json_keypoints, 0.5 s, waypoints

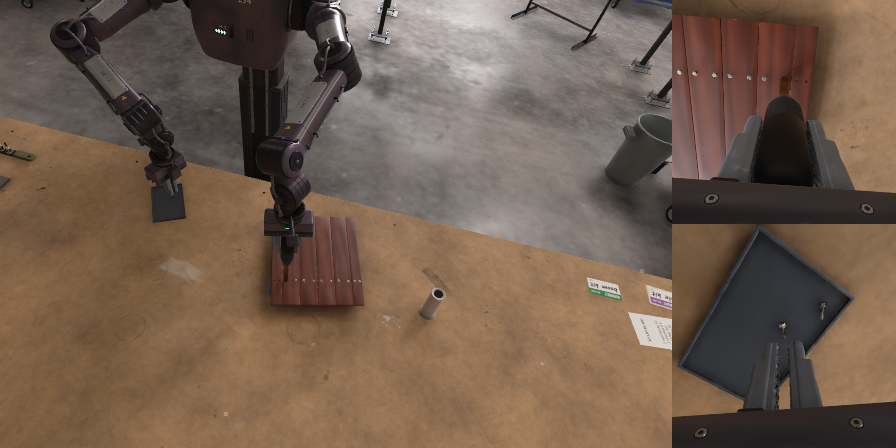R 431 -119 47, 0 1 -100, -94 35 0, 7. L 639 309 195, 0 0 -100, 26 -96 0, 33. Base. Camera 1228 452 1038, -64 -4 -77, -21 97 12
{"right": {"points": [430.9, -119.9, 167.1, 443.8, -123.4, 47.1, 418.3, -113.8, 47.1]}, "left": {"points": [639.5, 308.8, 315.3, 646.0, 283.4, 195.2, 631.9, 334.9, 195.4]}, "base": [0.0, 0.0, 0.000]}

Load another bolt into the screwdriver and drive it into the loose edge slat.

{"right": {"points": [431.3, -119.0, 152.9, 444.7, -122.3, 32.8, 417.4, -113.5, 33.0]}, "left": {"points": [640.7, 308.2, 324.6, 642.7, 298.8, 204.5, 637.3, 318.5, 204.6]}, "base": [0.1, 0.2, 0.000]}
